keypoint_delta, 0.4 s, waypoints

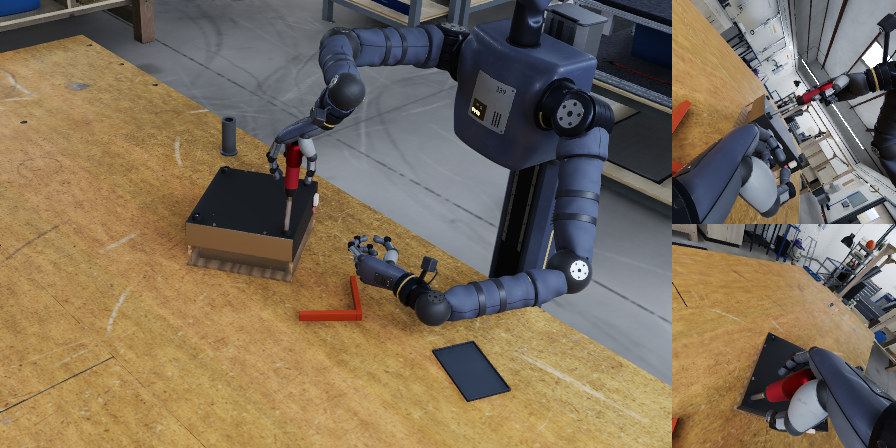R -32 898 1542, 2 99 -12, -93 6 36, 52, tips 15 13 125, 23 80 126, 6 81 125, -10 40 66, -21 40 59. L 138 1020 1511, -12 -17 98, 99 0 12, 3, tips 18 -34 106, 18 -60 108, 6 -43 74, -10 -40 66, -21 -39 60. Base. Camera 1152, 4 55 84, 100 -6 0

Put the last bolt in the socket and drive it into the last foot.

R499503499503499498495499502t500500500i500500500m500500499r500500500l500500499 L500500500504500500495500499i500500500m500500499r500500500l500500499 B500500500
